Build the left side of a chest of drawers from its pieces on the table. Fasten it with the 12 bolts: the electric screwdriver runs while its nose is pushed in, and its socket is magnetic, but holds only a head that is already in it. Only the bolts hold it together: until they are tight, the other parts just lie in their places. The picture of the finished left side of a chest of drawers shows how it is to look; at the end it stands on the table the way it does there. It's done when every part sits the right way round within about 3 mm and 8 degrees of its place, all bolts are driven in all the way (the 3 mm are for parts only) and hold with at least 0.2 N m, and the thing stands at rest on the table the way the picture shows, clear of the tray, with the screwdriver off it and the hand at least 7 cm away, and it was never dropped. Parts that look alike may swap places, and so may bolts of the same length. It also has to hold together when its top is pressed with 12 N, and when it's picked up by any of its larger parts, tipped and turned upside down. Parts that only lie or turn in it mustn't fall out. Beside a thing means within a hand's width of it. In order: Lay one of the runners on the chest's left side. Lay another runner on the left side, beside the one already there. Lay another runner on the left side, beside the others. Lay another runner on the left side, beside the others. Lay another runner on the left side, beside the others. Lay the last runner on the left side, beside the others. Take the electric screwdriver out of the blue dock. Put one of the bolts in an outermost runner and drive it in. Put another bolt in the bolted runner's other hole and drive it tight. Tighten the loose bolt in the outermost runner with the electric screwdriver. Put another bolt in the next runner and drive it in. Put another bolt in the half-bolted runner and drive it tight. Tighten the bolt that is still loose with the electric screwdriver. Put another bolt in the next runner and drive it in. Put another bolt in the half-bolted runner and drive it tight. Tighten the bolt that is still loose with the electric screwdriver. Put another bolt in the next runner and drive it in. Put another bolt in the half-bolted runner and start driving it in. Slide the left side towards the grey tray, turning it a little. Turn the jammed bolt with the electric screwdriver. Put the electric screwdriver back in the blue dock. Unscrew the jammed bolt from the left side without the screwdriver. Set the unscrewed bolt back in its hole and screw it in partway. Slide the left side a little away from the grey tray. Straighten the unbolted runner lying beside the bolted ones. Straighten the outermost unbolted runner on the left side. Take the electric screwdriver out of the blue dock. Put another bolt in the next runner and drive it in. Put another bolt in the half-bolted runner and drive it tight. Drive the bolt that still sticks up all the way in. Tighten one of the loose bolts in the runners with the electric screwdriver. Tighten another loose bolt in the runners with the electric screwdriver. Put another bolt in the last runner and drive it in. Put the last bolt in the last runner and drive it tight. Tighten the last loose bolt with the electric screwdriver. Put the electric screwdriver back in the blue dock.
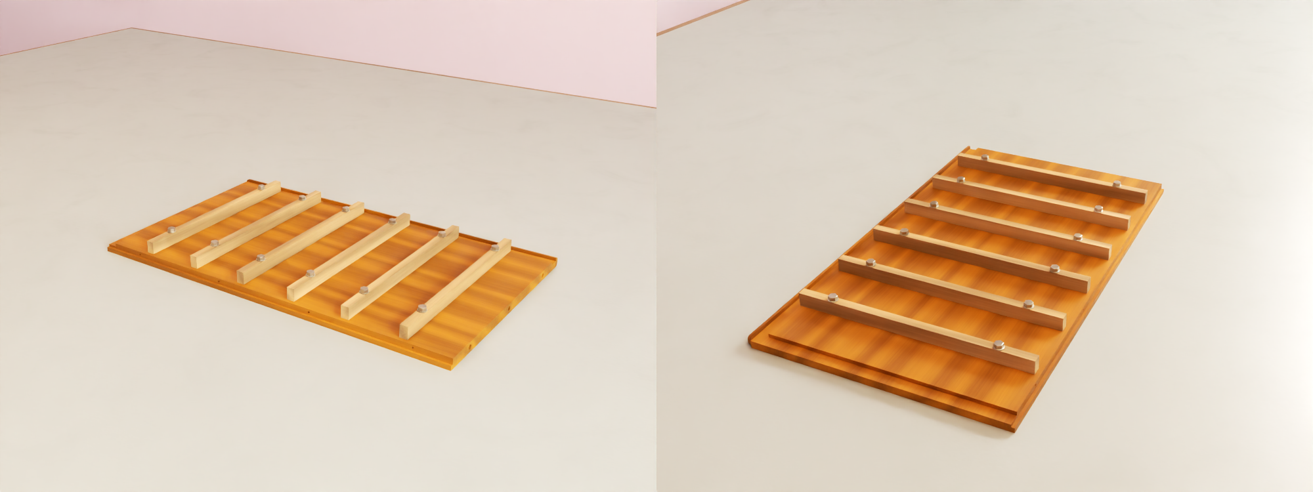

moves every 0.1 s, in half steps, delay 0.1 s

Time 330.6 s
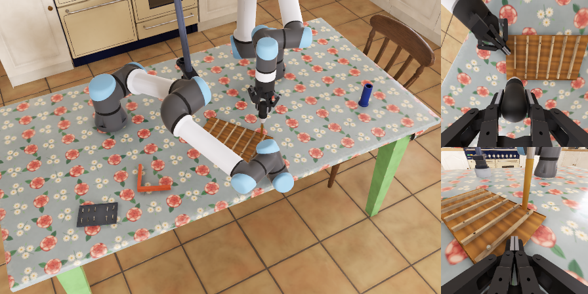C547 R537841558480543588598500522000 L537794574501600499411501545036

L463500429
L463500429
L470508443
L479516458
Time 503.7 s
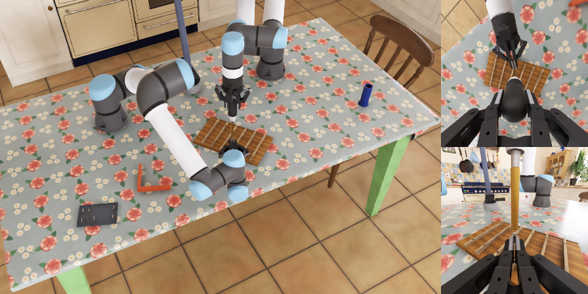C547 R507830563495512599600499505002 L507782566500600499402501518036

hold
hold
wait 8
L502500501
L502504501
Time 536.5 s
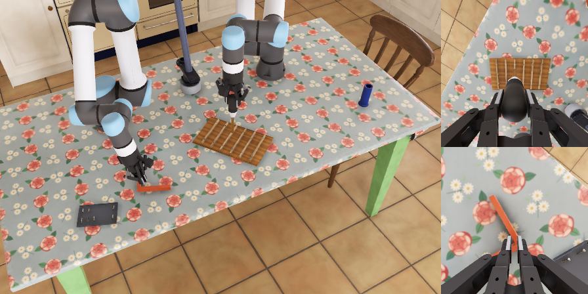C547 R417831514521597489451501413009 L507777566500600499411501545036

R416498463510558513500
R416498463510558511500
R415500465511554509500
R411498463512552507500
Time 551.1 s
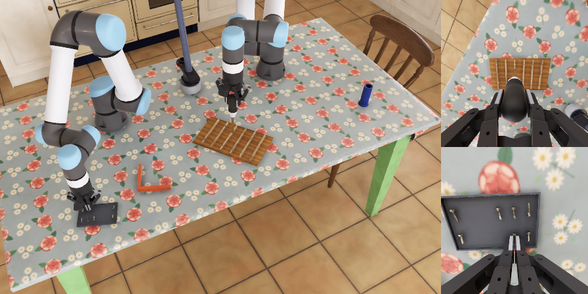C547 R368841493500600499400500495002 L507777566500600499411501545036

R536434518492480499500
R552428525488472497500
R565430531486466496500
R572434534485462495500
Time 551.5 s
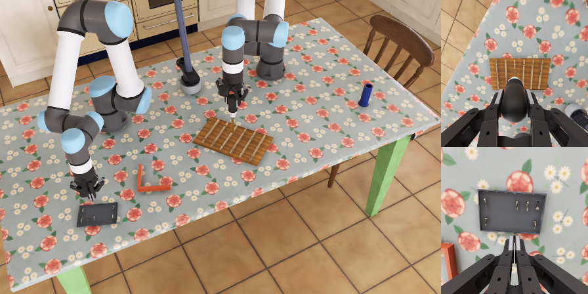C547 R376827496502600493402500481002 L507777566500600499411501545036

R573436537484458493500
R572438536484456491500
R572440536485454489500
R572446534484454486500
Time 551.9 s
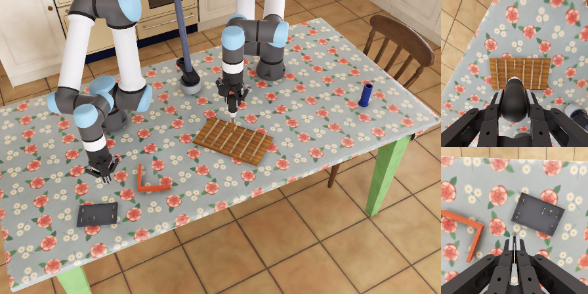C547 R391813504509598482412499452002 L507777566500600499411501545036

R574454535485452485500
R578460536486450483500
R579470539488450482500
R579480539489450480500
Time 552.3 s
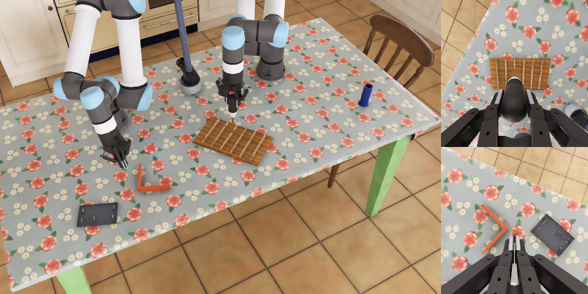C547 R408803512526594477435499424002 L507777566500600499411501545036

R583488541490448478500
R581494540493448477500
R583498541493446475500
R580498542496446474500
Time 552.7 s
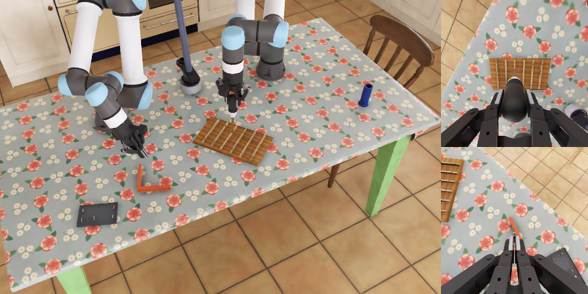C547 R425799521547587484469499405002 L507777566501600499411501545036

R580498542501446474500
R578500541502448475500
R578500541505446474500
R578500541507446475500
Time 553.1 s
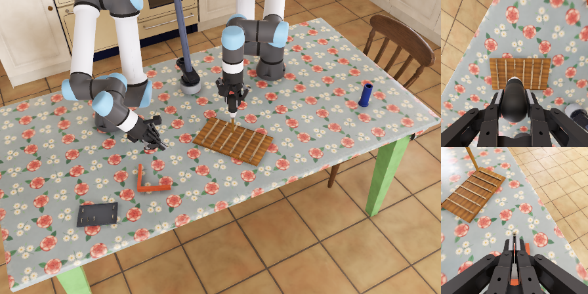C547 R443799531564577504508499400002 L507777566501600499411501545036

R579500539509446475500
R578500541510446476500
R576500540514448478500
R576498542515448480500
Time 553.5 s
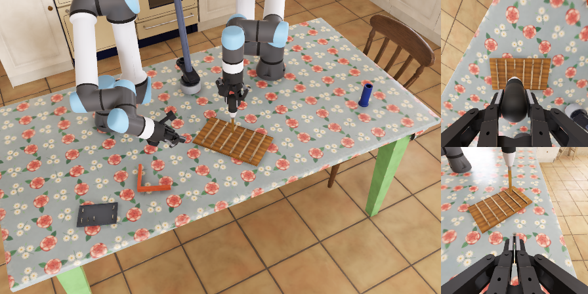C547 R460799540568565535547499412002 L507777566501600499411501545036

R577500543517448481500
R579504544519448482500
R577512543520448485500
R578520541521450487500
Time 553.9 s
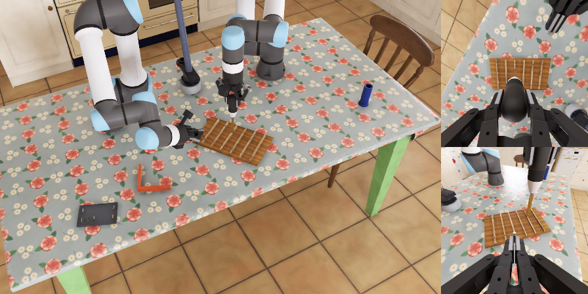C547 R477799549555551566577499436002 L507777566501600499411501545036

R576528540522450490500 L502498505
R574538539524452491500 L508498517500496500500
R576546540525454493500 L516498533500490500500
R574552541523454497500 L527496553500482500500
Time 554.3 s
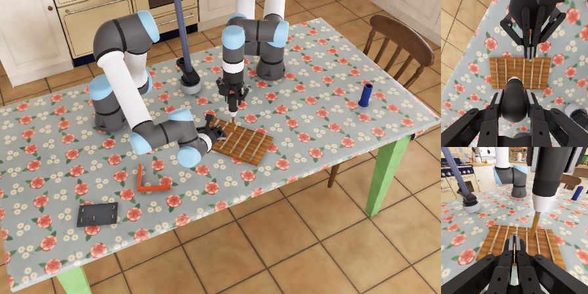C547 R494804558529536588595499469002 L508777568501600499410501544036

R572554540521456496500 L535494565500476500500
R574558539521458498500 L538494573500472500500
R573560543520462500500 L536498573500474500500
R566560553519464502500 L530500561500480500500
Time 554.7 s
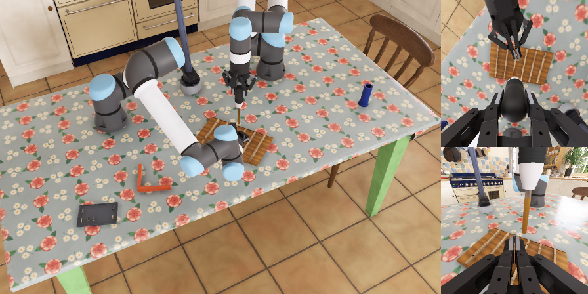C547 R510815567499523597600500501002 L515776581500600498404501529036

R553558563516472503500 L524504545503486499500
R529548568510484502500 L512514523
R512538567 L505520509500498500500
R500524550 L501522503
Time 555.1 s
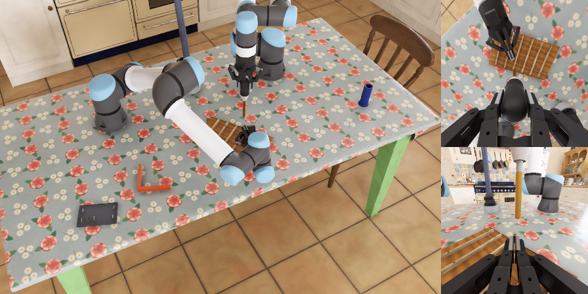C547 R521826580478513597598500522002 L520778591501600499402501518036

R495512531 L499516502500500500500
R497504512500500500500 L498508499
R501500503
L500498500
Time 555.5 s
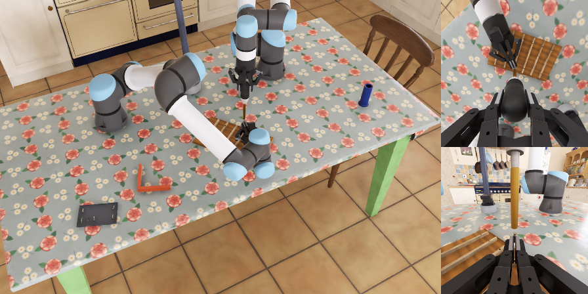C547 R521829588478512597597499523002 L520782592501600499402501518036

hold
hold
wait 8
L503500499
L503504497
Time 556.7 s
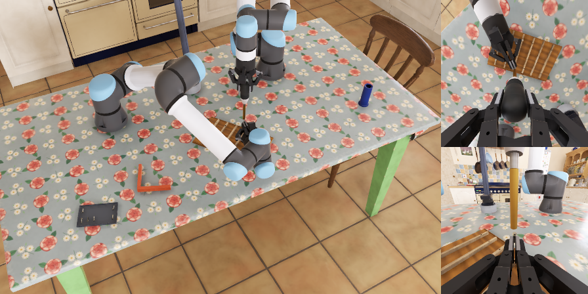C547 R521829588478512597597500523002 L520782592501600499402501518036

L503506499
L500504500
L500502500
L501502498
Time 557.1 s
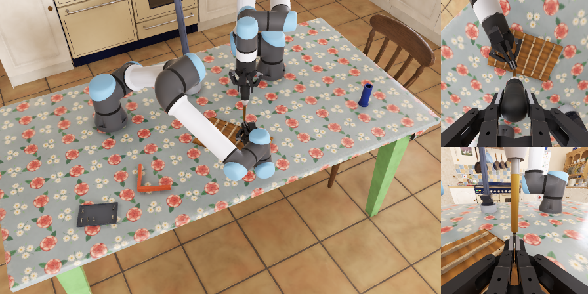C547 R521829588478512597597500523002 L520783591501600499402501518036

hold
L500500500
L500500500
L500500500
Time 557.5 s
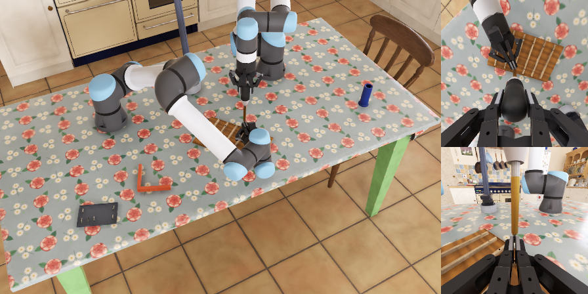C547 R521829588478512597597500523002 L521784591501600499402501518036

L500500500
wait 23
L500500500500496500500
L498500499500484500500
L498500499500472500500
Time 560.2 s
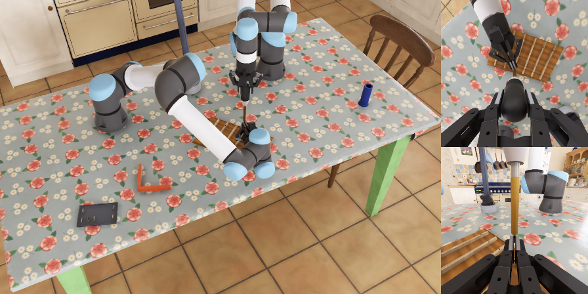C547 R521829588478512597597500523002 L520784591501600499401501515036

L498500499500468500500
L501500498500468500500
L503500499500470500500
L502500501500470500500
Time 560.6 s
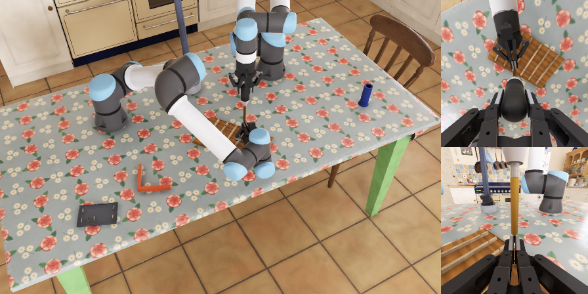C547 R521829588478512597597500523002 L520784591501600500400501491036

L502500501500468500500
L502500501500468500500
L499500502500468500500
L499498502501480498500
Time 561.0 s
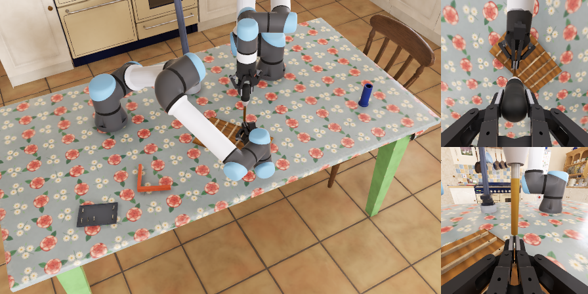C547 R521829588478512597597500523002 L521785591500600499406500467036

L500498500501518498500
L501500498500550500500
R498500499 L501500498500562500500
L500500500501564498500
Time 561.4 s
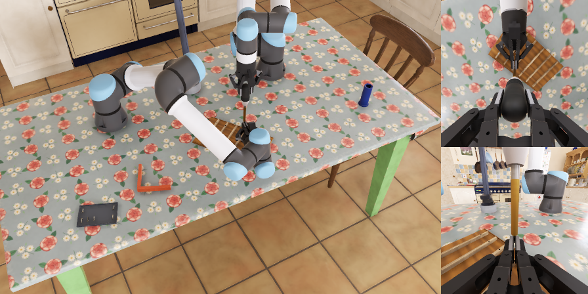C547 R521829588478512597597500522002 L520785591500600499401500485036

L500500500501564498500
L500500500500564500500
L500500500500564500500
L500500500498564499500
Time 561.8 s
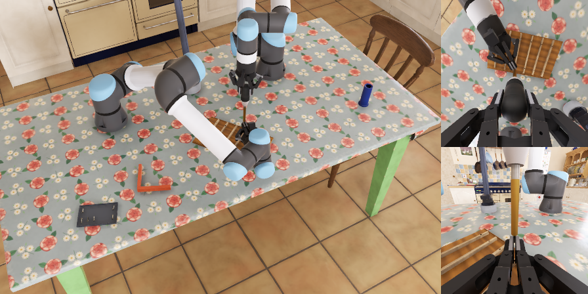C547 R521829588478512597597500522002 L521785591500600499406500534036

L500500500498562499500
L500500500500552500500
L500500500500518500500
L500500500500486500500
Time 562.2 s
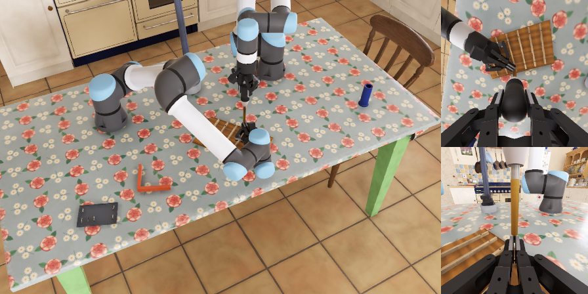C547 R521829588478512597597500523001 L521785591500600499427501568036

L500500500500472500500
L500502500500472500500
L500500500500472500500
L500500500500476500500
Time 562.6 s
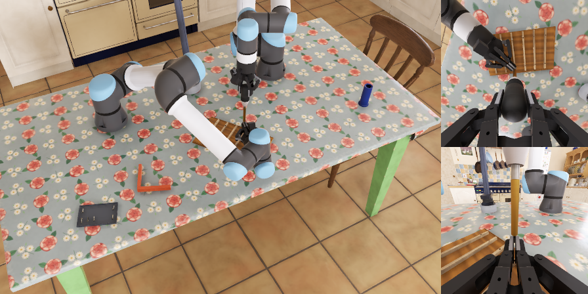C547 R521829588478512597597500523001 L521785591500600499415501553036

L500500500500486500500
hold
hold
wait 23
R500500500500500500507
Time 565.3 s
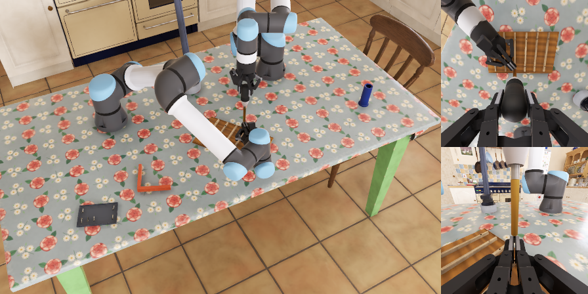C547 R521829588478512597597500523002 L520785591500600499411501545036

hold
hold
hold
hold
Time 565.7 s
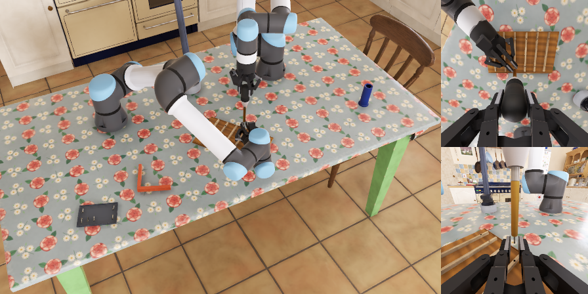C547 R521829588478512597597500523013 L520785591500600499411501545036

hold
R503498493
R506496481
R513498464490500498500
R521502452474500495500
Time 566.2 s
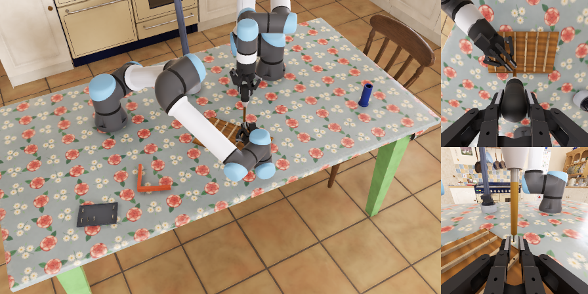C547 R522829586478512597597500523013 L520785591500600499411501545036

R528502447462500492487 L499504502
R533504449453500488500 L499516502
R538508453448500488500 L499530502
R540512454448500488500 L499538502
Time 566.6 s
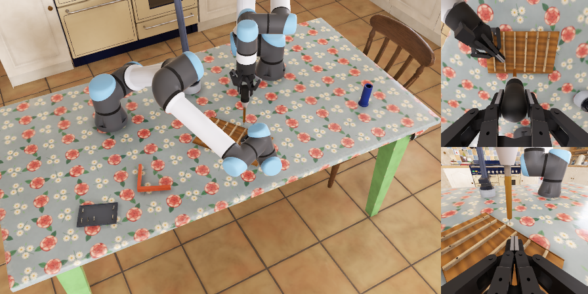C547 R527829575479538590597500523000 L520787591500600499411501545036

R532522462458500490500 L499536502
R520528478473502492500 L499526502
R510530493486502496500 L500514500
R503522499 L500504500
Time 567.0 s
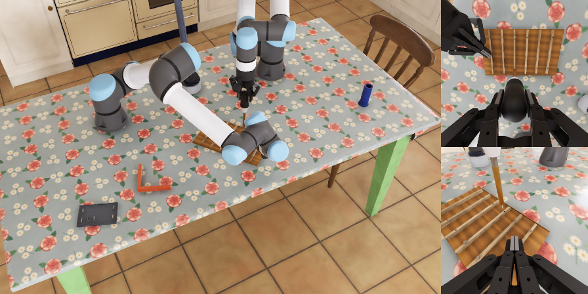C547 R534834567482563576597500522000 L520795592500600499411501545036

R500516500
L500498500
hold
hold
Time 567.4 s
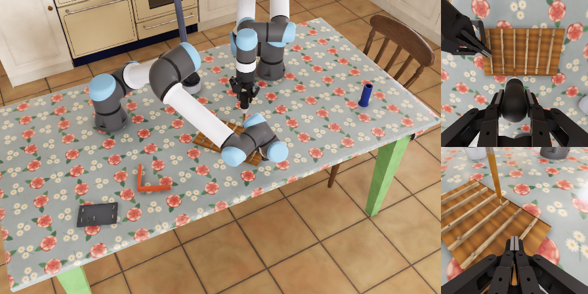C547 R534837567483565574598500522000 L520795592500600499411501545036

hold
hold
hold
R500504500
R500508500
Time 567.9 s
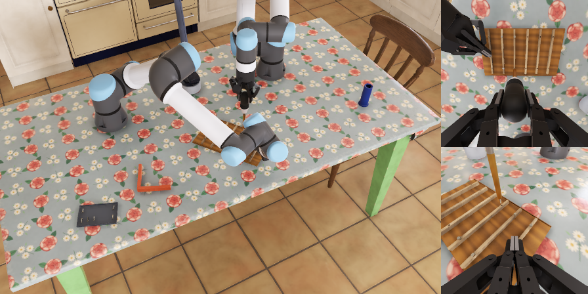C547 R534837567483565574598500522000 L520795592500600499411501545036

R500510500
R500508500
R500508500
R500510500
